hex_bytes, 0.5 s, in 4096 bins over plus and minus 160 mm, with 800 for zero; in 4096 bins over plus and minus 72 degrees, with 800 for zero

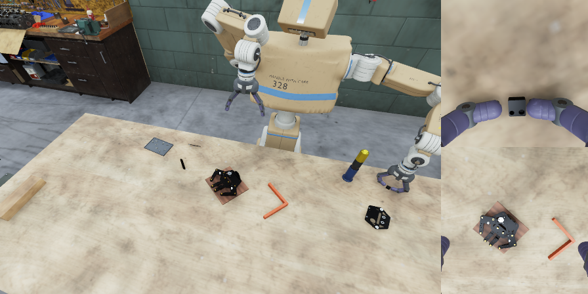R 73 540 695, 0 100 0, 96 0 -29, 126, tips 0 -74 146, 0 74 147. L 753 917 549, 0 100 0, 71 0 -70, 22, tips 0 19 130, 0 -19 130. Base. Camera 916, -3 73 68, 100 5 0

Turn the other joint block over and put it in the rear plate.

8008008008008008000008008008008008008008048047FB800800800E518007D27F28008477E6800800800
